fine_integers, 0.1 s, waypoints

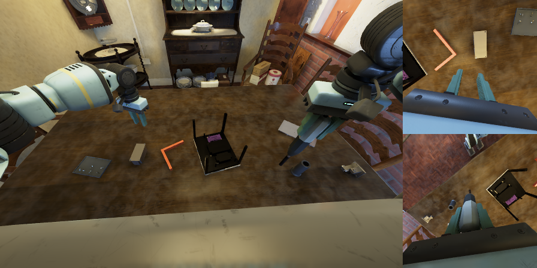R 350 -300 372, 0 -1 -100, 36 93 -1, 33. L 592 244 202, -6 2 -100, 40 92 0, 34. Base. Camera 142 -5 633, 64 -4 -77, -6 -100 0
34969,-30029,37203,5682,30850,-114,3282,59213,24378,20213,-6289,-30088,-140,3377,0,0,0

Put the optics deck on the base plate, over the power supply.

34985,-30028,37313,5613,30887,-107,2227,59188,24413,20234,-6099,-30139,-171,3377,0,-3023,-12
